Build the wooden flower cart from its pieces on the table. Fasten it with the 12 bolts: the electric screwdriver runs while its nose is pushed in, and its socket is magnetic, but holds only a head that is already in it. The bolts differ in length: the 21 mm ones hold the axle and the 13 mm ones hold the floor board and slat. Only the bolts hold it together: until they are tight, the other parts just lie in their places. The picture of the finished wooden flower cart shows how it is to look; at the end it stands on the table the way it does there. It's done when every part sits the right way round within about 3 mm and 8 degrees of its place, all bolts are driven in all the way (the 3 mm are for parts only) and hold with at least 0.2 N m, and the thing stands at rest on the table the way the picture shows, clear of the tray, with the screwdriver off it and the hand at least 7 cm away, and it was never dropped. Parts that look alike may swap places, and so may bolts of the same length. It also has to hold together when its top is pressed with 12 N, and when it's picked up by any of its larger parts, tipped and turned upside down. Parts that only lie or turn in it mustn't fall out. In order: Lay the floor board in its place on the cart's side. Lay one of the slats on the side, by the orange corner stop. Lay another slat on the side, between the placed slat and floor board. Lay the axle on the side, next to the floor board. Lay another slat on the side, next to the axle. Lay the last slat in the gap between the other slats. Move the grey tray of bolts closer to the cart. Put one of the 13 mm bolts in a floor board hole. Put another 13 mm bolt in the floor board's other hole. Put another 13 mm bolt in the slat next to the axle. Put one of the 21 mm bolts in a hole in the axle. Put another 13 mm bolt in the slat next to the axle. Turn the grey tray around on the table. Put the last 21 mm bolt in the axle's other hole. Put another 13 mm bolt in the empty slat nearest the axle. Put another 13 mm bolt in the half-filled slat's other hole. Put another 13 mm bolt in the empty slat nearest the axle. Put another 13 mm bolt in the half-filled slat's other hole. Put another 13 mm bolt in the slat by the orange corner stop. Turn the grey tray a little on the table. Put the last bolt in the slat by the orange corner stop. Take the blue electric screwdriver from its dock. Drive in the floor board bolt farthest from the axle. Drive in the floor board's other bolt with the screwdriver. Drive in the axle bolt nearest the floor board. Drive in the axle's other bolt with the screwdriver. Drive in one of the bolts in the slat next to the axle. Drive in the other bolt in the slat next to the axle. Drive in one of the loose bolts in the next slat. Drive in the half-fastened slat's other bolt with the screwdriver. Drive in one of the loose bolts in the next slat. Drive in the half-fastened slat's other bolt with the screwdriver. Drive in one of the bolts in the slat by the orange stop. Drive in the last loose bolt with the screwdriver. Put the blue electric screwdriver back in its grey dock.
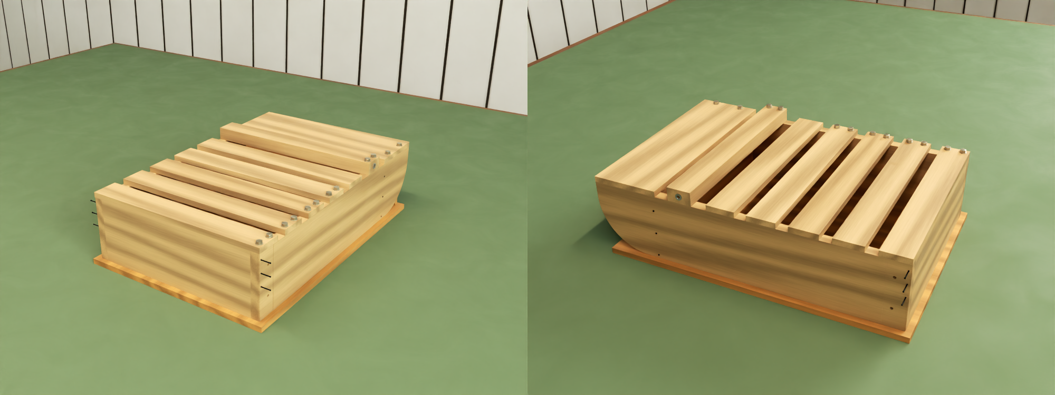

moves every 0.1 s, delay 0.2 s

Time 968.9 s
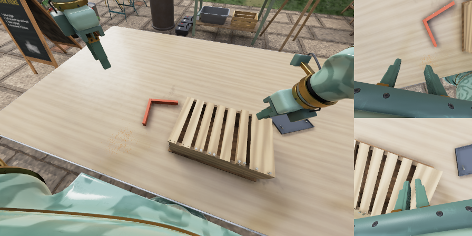C557 R570585307489594532597503523011e628544237 L446558334500600499567500425049e385513296 E518557

R546512519518500503500
R545513518518500503500
R545514517517500503500
R545517516517500503500
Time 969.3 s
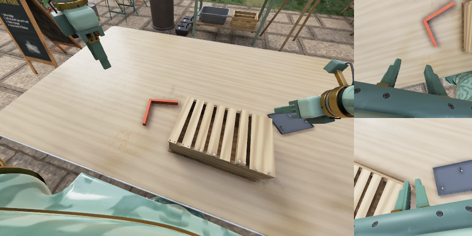C557 R588586318485583554597502524011e631545222 L444555336500600499567500426049e384510298 E518557

R544519516516500503500
R541521516516500503500
R535523515514500503500
R528523511511501503500
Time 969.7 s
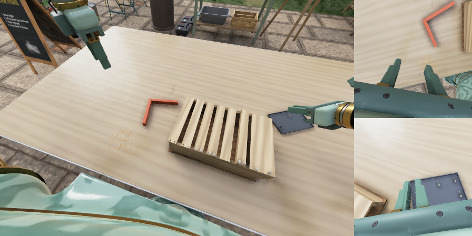C557 R609597322481567572597500525011e632552211 L446558334500600499567500425049e385513296 E518557

R520519507508501502500
R512514504505501501500
R505510502
R501505501
